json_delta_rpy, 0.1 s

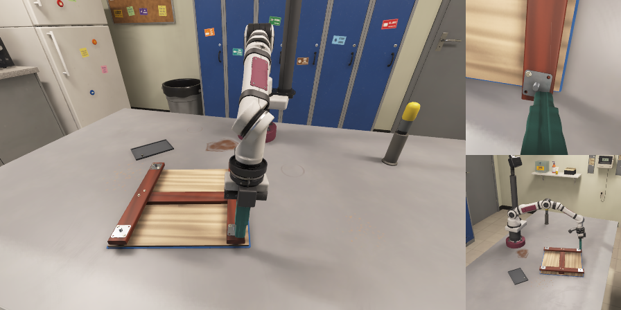R 565 76 48, 12 -6 -99, -31 95 -9, 0. Camera 867 158 434, -81 -26 -52, -29 96 -2

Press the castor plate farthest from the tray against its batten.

{}
